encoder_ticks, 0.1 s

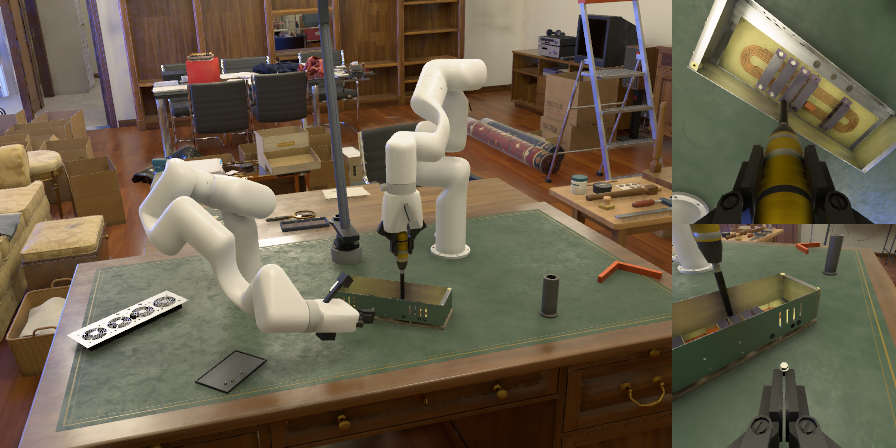R joints -47 62 59 114 25 51 -124, 507 -84 73, -27 91 -31, 96 28 0, 2. L joints 30 -9 11 134 2 55 39, 365 62 185, 0 0 -100, -1 -100 0, 32. Camera 1867 -446 856, -91 20 -36, 24 97 -5
1513,2758,2716,3344,2333,2623,635,2,2387,1941,2175,3577,2074,2672,2489,32

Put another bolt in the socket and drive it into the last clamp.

1513,2758,2716,3344,2333,2623,635,0,2387,1921,2173,3555,2079,2709,2484,0
